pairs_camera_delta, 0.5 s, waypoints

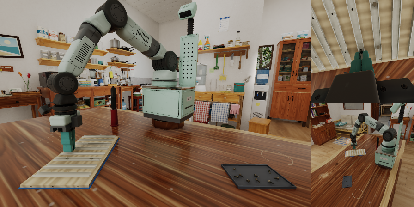R -305 154 494, 0 99 16, 1 16 -99, 5. Camera 270, 1 -99 -16

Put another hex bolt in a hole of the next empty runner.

position x=+0 y=+3 z=+2 rotation rx=+0.0 ry=-0.1 rz=+0.1 grip=-1
